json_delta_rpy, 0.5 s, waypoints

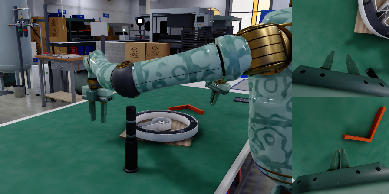R 519 -284 69, 27 -8 -96, 95 15 26, 6. L 612 340 97, -1 1 -100, -93 -36 1, 38. Base. Camera -174 830 417, 71 -66 -25, -68 -73 1

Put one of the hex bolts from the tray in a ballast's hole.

{"right": {"position": {"x": 3.3, "y": 196.4, "z": 11.4}, "rotation": {"roll": 20.0, "pitch": 3.8, "yaw": -6.3}, "grip": 0.00}, "left": {"position": {"x": 0.0, "y": 0.1, "z": -0.1}}}
